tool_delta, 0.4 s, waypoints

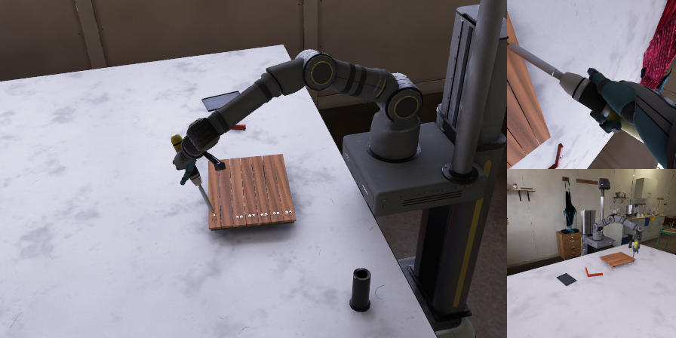R -218 879 1236, 20 62 75, -92 39 -8, 0, tips 57 80 66, 17 26 62, 4 23 52. Base. Camera 1802, -4 59 80, 100 6 0

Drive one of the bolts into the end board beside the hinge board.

R506498501500500500500t498500501i500499495m500504497 B500500500
